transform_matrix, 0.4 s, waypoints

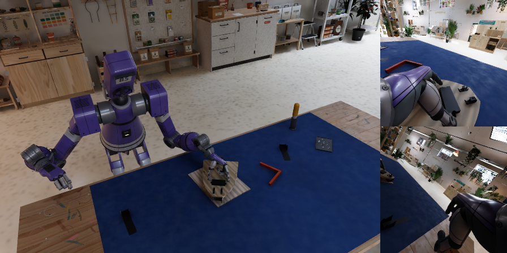R 397 -340 261, 37 20 -91, 79 45 42, 29, tips 16 16 107, 16 77 108, 6 43 74, -10 40 66. L 485 362 83, 53 -36 -77, -56 -83 0, 58, tips 15 3 124, 15 -97 125, 6 -44 74, -10 -40 66. Base. Camera 1397 -177 1104, -77 33 -54, 42 90 -5
right matrix: -0.492 0.787 0.372 0.397 0.870 0.449 0.203 -0.340 -0.007 0.424 -0.906 0.261; gripper: 0.029; thumb: 0.016 0.016 0.107; index: 0.016 0.077 0.108; middle: 0.006 0.043 0.074; ring: -0.010 0.040 0.066
left matrix: 0.639 -0.562 0.525 0.485 -0.435 -0.827 -0.356 0.362 0.635 -0.001 -0.773 0.083; gripper: 0.058; thumb: 0.015 0.003 0.124; index: 0.015 -0.097 0.125; middle: 0.006 -0.044 0.074; ring: -0.010 -0.040 0.066
base: 0.000 0.000 0.000

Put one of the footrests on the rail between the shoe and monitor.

right middle: 0.006 0.044 0.073
left matrix: 0.638 -0.563 0.525 0.456 -0.435 -0.827 -0.357 0.375 0.635 0.000 -0.772 0.119; gripper: 0.059; thumb: 0.015 0.004 0.124
